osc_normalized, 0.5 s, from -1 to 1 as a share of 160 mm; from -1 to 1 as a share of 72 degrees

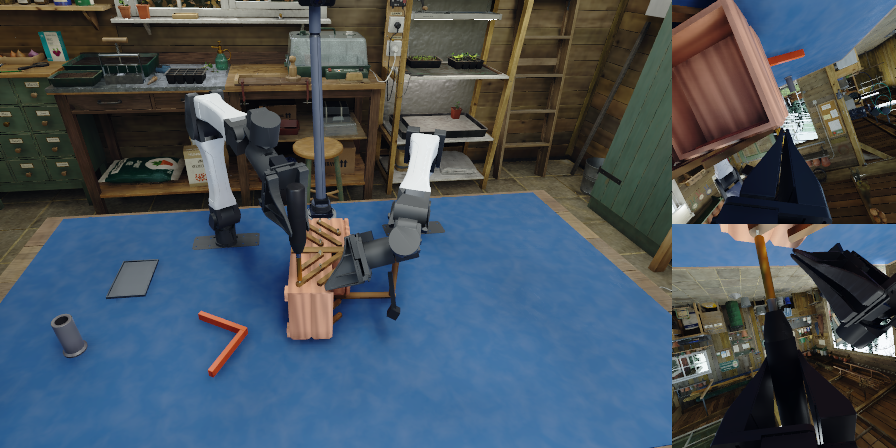R 457 -101 300, 87 39 -31, -41 91 1, 35. L 484 -38 166, -11 -95 -30, 80 -27 54, 3. Camera 1113 -134 744, -82 14 -55, 15 99 2

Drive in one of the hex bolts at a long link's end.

[0.000, 0.000, 0.000, 0.002, -0.002, 0.000, 0.34, 0.000, 0.000, 0.000, 0.000, 0.000, 0.000, 0.90]
